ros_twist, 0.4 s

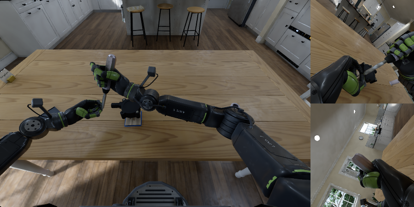R 431 220 329, -34 84 42, 93 38 -2, 0, tips 35 65 102, 20 40 66, 6 39 66, -9 34 62, -22 33 59. L 418 218 147, 4 -97 -22, -98 -8 17, 0, tips 17 -41 105, 19 -54 107, 7 -45 63, -11 -43 56, -22 -42 51. Base. Head 0 50. Camera 99 3 570, 64 0 -77, 0 -100 0

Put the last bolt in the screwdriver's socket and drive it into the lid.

right_twist: {linear: {x: -0.001, y: 0.001, z: 0.000}, angular: {x: 0.00, y: 0.00, z: 0.00}}
right_gripper: {position: 0.000}
right_thumb: {thumb_x: 0.000, thumb_y: 0.000, thumb_z: 0.000}
right_index: {index_x: 0.000, index_y: 0.000, index_z: 0.000}
right_middle: {middle_x: -0.002, middle_y: 0.000, middle_z: 0.000}
right_ring: {ring_x: 0.000, ring_y: 0.000, ring_z: 0.000}
right_little: {little_x: 0.000, little_y: 0.000, little_z: 0.000}
left_twist: {linear: {x: 0.008, y: 0.004, z: 0.000}, angular: {x: 0.15, y: -0.26, z: 0.61}}
left_gripper: {position: 0.000}
left_thumb: {thumb_x: 0.000, thumb_y: 0.000, thumb_z: 0.000}
left_index: {index_x: 0.000, index_y: 0.000, index_z: 0.000}
left_middle: {middle_x: 0.000, middle_y: 0.000, middle_z: 0.000}
left_ring: {ring_x: 0.000, ring_y: 0.000, ring_z: 0.000}
left_little: {little_x: 0.000, little_y: 0.000, little_z: 0.000}
cmd_vel: {linear: {x: 0.000, y: 0.000}, angular: {z: 0.000}}
head: {pan: 0.00, tilt: 0.00}
